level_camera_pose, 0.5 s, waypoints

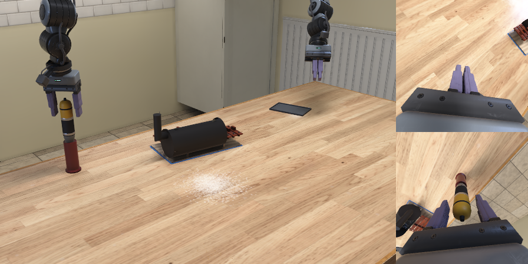R -390 456 1284, 1 99 11, -100 0 9, 62. L 448 474 1705, -10 77 -62, -98 1 18, 8. Base. Camera 647, 0 38 93, 100 1 0
R402614571501599511400500509062 L612619676490577438402501518008 B500500500

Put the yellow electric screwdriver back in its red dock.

R402604571501599512400500509062 L612618676490577437402501517009
